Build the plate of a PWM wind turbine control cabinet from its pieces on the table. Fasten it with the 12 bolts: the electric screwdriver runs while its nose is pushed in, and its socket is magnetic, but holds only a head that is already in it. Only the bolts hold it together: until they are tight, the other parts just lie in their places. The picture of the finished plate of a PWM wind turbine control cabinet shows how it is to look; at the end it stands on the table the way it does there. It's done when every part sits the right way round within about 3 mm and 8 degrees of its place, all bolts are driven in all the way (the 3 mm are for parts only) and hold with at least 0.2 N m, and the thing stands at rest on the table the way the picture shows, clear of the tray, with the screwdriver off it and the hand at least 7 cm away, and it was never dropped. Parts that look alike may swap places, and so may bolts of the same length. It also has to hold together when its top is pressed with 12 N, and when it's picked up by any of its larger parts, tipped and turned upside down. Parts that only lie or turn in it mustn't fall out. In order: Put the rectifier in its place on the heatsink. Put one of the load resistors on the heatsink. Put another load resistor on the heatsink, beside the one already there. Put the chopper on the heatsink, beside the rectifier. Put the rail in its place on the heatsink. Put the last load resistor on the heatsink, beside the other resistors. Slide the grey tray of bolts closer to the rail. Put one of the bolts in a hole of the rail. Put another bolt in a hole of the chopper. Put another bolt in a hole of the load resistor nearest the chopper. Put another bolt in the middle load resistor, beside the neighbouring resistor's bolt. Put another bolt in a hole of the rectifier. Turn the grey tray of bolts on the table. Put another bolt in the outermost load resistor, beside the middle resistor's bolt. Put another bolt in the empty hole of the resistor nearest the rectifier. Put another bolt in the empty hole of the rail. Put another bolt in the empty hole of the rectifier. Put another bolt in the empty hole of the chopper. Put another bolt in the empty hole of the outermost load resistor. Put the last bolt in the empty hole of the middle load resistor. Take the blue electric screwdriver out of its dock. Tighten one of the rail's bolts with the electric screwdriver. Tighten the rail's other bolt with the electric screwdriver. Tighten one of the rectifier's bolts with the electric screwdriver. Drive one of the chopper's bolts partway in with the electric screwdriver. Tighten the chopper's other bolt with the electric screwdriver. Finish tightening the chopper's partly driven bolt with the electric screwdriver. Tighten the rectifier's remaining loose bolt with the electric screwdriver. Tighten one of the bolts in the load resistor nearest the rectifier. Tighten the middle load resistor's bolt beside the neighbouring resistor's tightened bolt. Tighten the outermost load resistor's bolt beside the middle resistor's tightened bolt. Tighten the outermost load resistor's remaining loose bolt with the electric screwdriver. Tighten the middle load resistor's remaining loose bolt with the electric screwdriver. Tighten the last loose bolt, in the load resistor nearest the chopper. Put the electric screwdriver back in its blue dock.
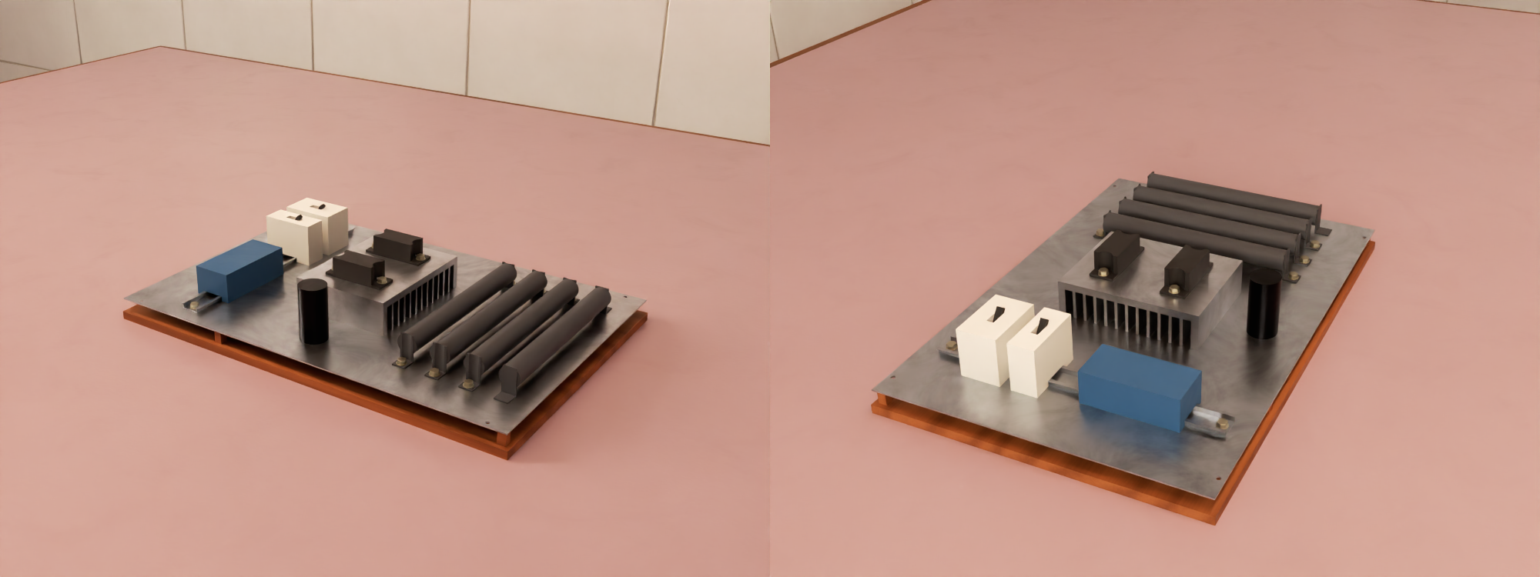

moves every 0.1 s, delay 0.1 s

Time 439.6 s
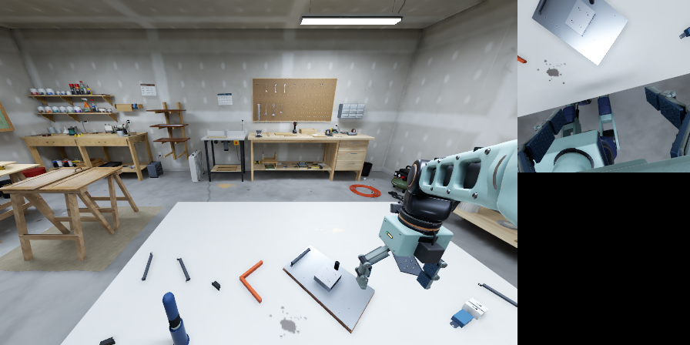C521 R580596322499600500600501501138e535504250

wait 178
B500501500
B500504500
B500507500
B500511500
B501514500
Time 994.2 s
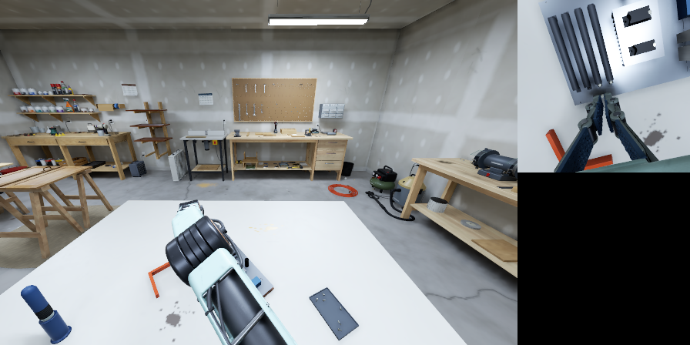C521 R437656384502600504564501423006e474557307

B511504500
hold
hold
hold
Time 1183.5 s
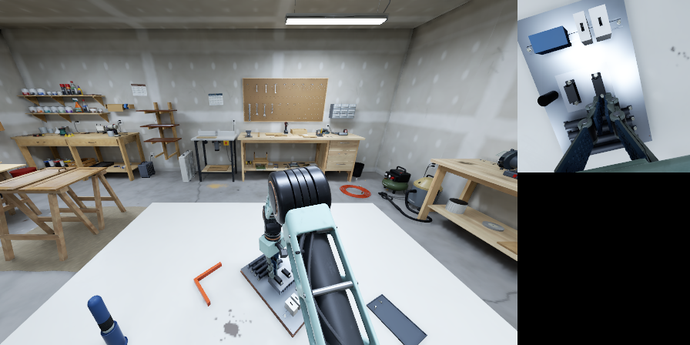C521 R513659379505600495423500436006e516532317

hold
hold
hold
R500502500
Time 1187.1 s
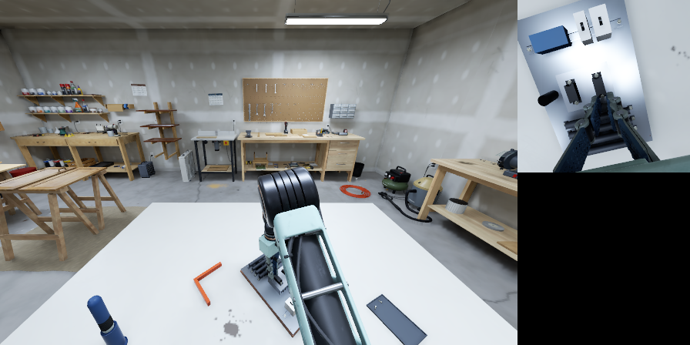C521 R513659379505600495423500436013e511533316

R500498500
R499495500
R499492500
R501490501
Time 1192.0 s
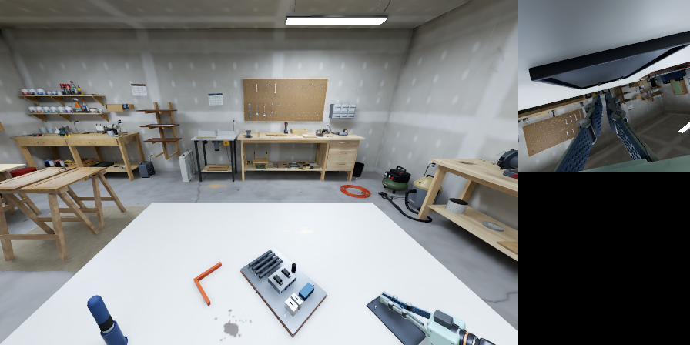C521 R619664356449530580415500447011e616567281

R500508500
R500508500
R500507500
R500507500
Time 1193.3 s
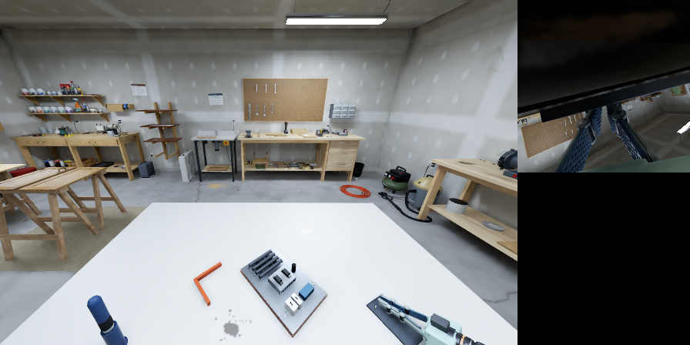C521 R619669356448530580416500446011e617572282

R500501500500500500495
R500501500500500500495
R500501500499500500495
hold
hold
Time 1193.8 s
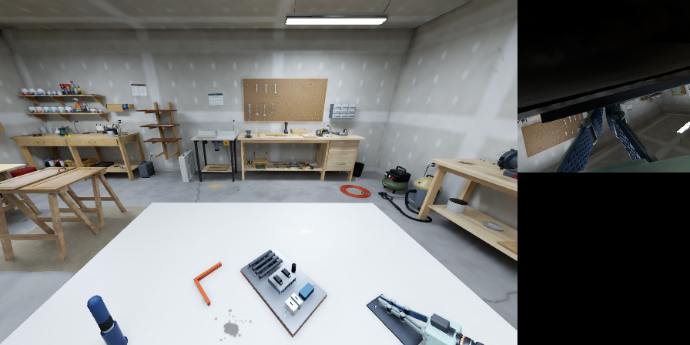C521 R619669356448530580416499446006e617572282

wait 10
R500500499
hold
R500498500
R500496500
R500493501501500499500
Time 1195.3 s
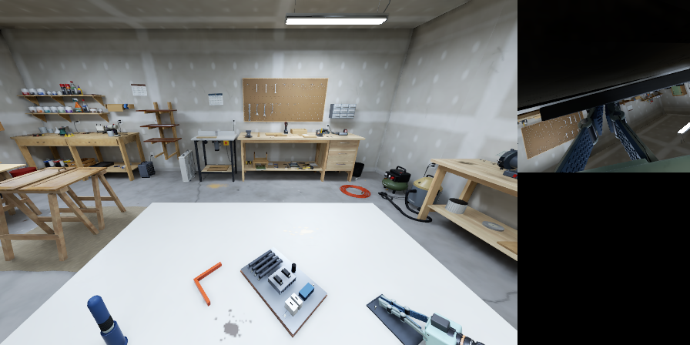C521 R619669356448531580416499446006e617572281

R499490501
R497486501501498498500
R495481503503496495500
R492478505505495492500
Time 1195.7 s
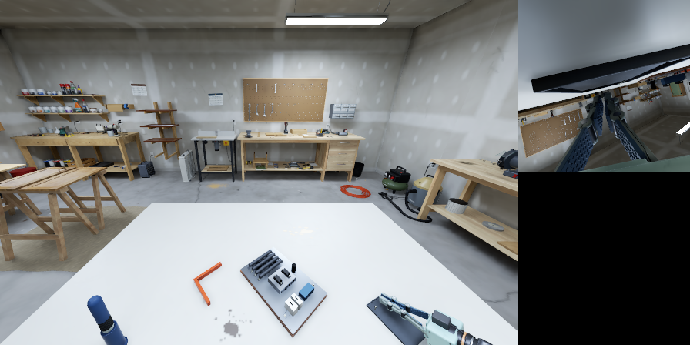C521 R618664356448531580416502445006e616568281

R489476507506494489500
R486476508508492488500
R485480509509491487500
R486486509509491487500
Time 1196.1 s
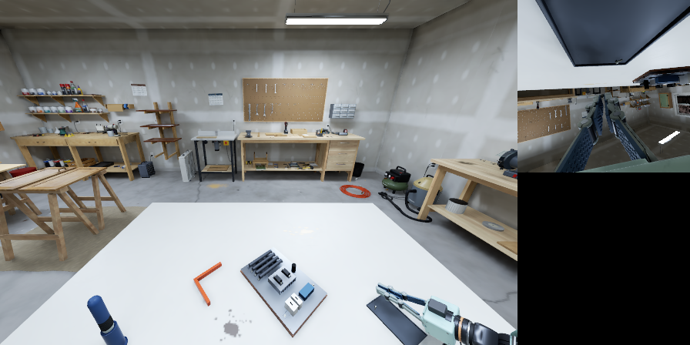C521 R614654359446531578424520439006e612558281

R486491508508491487500
R486494508509491487500
R486497508509491487500
R486499509509491487500
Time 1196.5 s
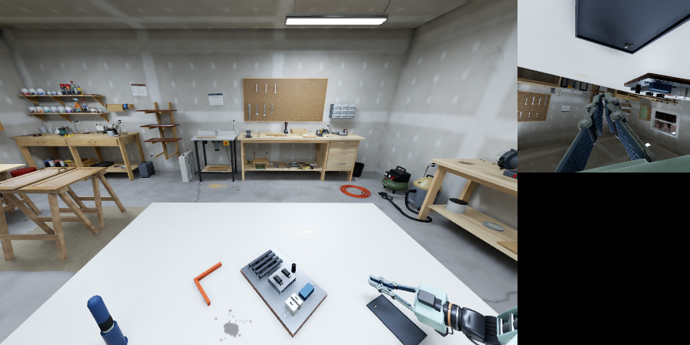C521 R607650362442532574439543433006e609554283

R486500509509491487500
R485500508510491487500
R485500508510491487500
R486501509509491487500
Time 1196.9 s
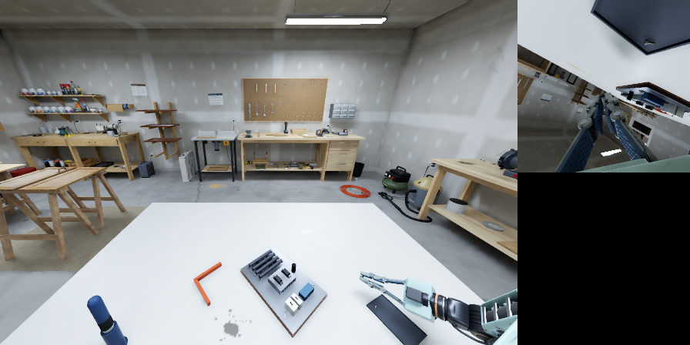C521 R601650366438534571459563434006e608553285

R487501509509492488500
R486501509510491488500
R486501508509491487500
R486501508509491487500
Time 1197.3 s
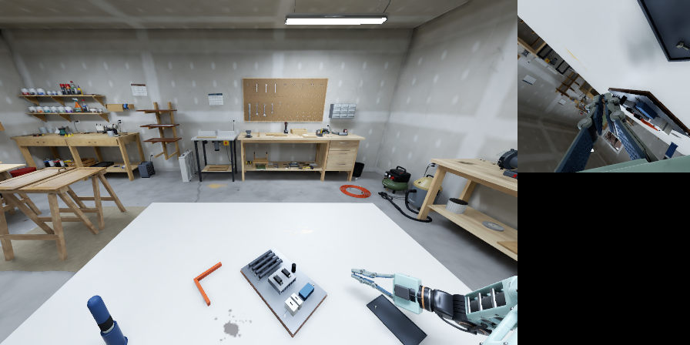C521 R594650370435535568481579441006e607552287

R486500508510491488500
R487501508510491487500e499499501
R487501508509491487500
R487500508509491488500
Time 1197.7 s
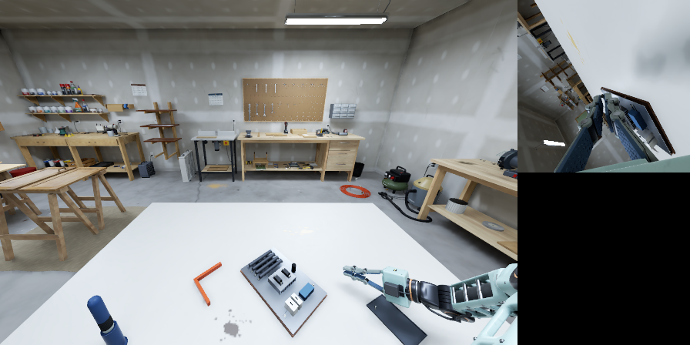C521 R588651373433538564505588453006e606552288

R487500508509491488500
R487500508509491487500
R486499508509491487500
R486499508509490488500
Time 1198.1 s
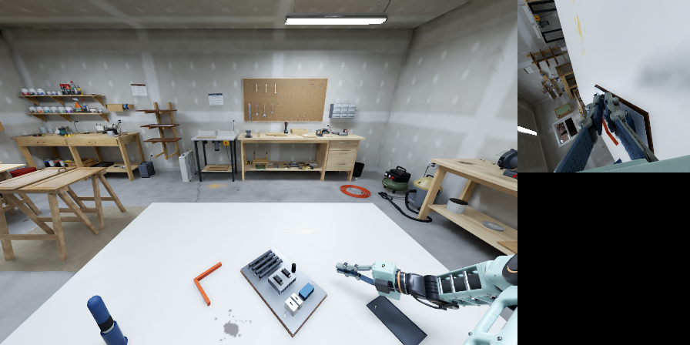C521 R582651377432542560528591468006e604550290

R487500508509490488500
R487499508509490488500
R486499508509490487500
R486499508509490487500
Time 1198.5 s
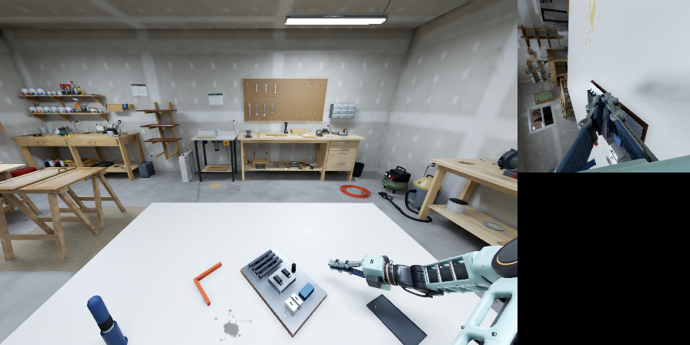C521 R576650381432547556551586490006e601548292

R486499508508490488500
R487499507508490488500
R487499507508489487500
R488499507508489487500
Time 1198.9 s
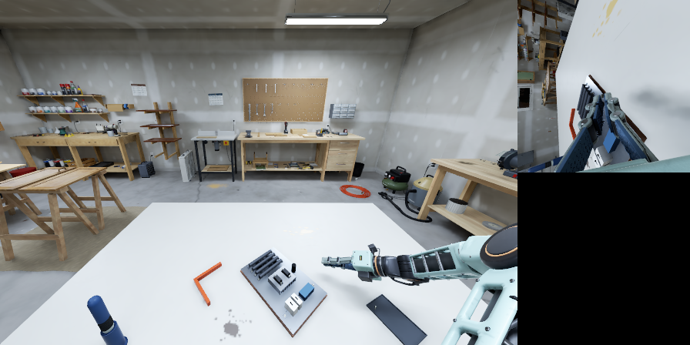C521 R570650384432552552564576507006e599546294

R487500508508489488500
R487500508507489488500
R488499508507489488500
R487499507507489488500
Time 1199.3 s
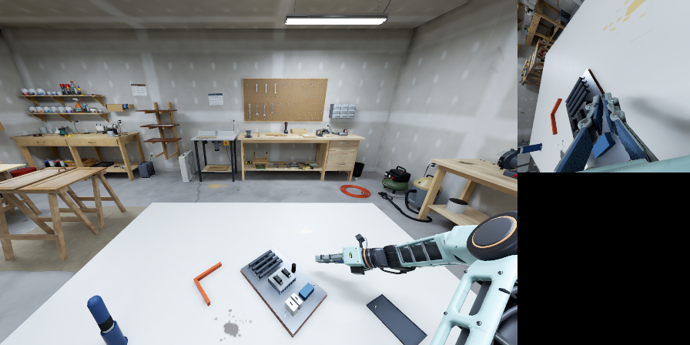C521 R565650387434559547575560528006e595544297

R488500507507489488500
R487501508507488488500
R488501508506488488500
R488500508506487488500
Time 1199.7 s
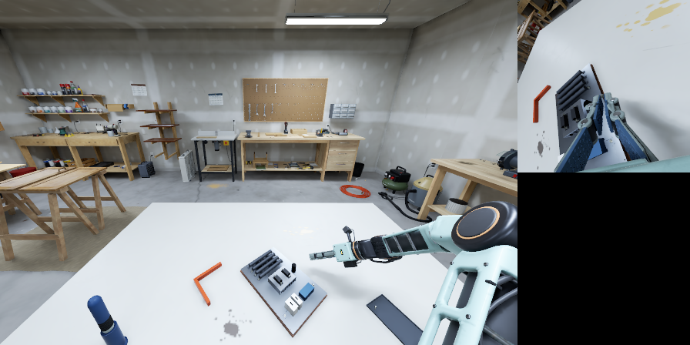C521 R559650391438565543577542548006e591541300

R488499507506487488500
R488500507505488488500
R488501507505487488500
R488501507505487489500
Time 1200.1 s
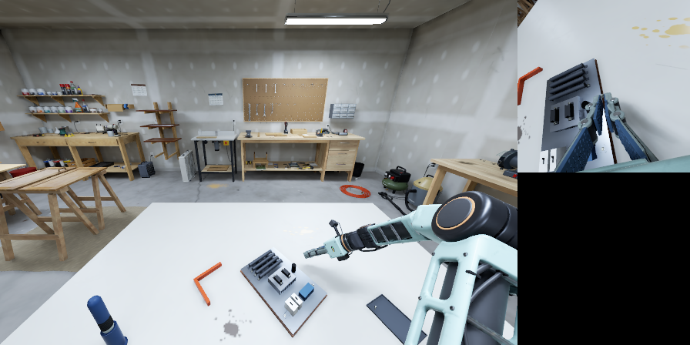C521 R554650394443573537572523565006e585539304

R489500507504487489500
R488500508504486488500
R488501507504486489500
R488500507504486489500
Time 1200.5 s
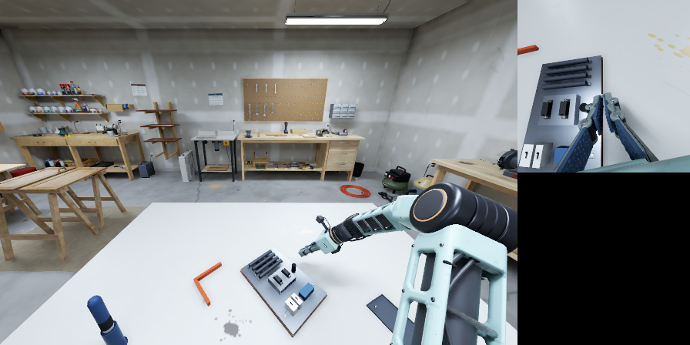C521 R549650397449580531559506581006e578537308

R488500507503486489500
R488500507503486489500
R489499508503486490500
R488498507502485490500
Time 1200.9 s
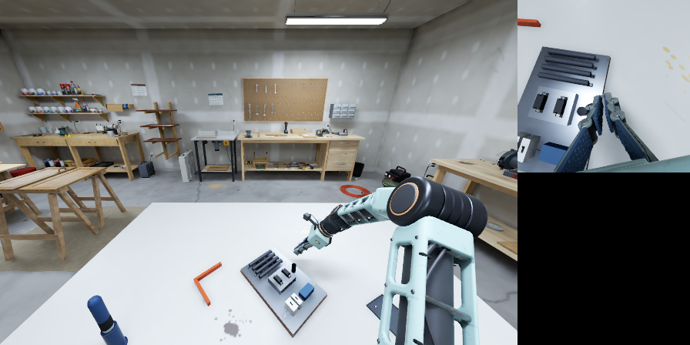C521 R543650401456586525540493591006e571536313

R488500507501485490500
R488500507501485490500
R489500507501485490500
R489500507501484490500
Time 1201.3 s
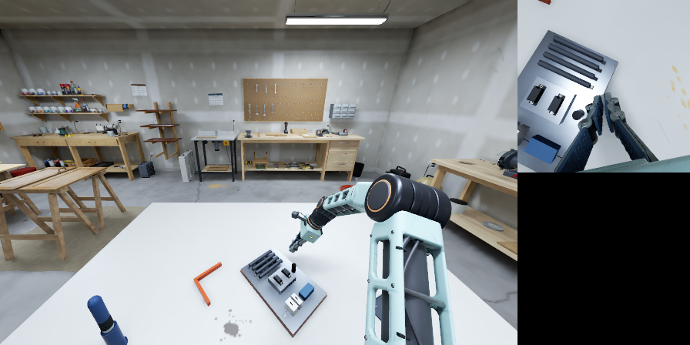C521 R538650404465592518516487598006e562537317

R488501507500484491500
R488502507500484491500
R489502507500484491500
R489500507499484492500
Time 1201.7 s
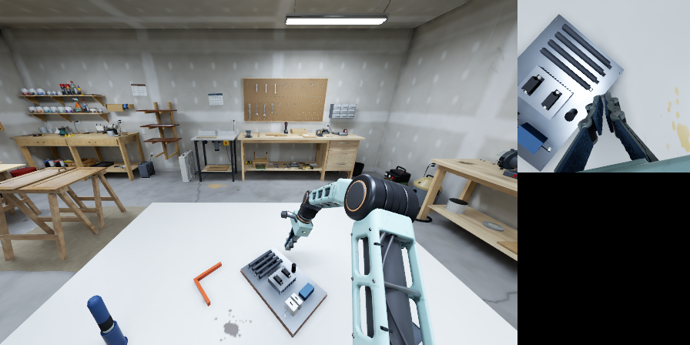C521 R533650407475596511489486598006e555539322

R489501506498485492500
R489503507498484492500
R488505507498483492500
R489507507498484493500
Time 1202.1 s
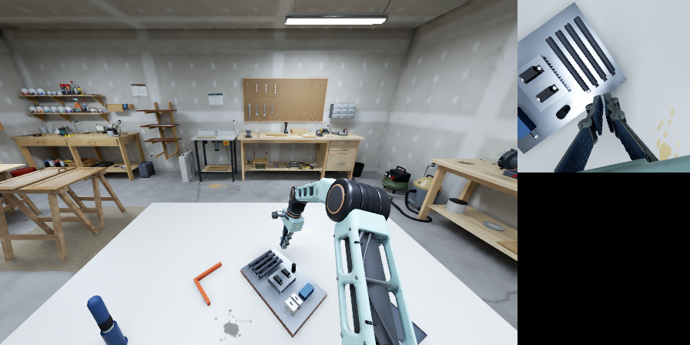C521 R528650410485599504464491593006e548544328

R490510506498485494500
R491512505497486494500
R493513504498490495500
R494511504499493497500
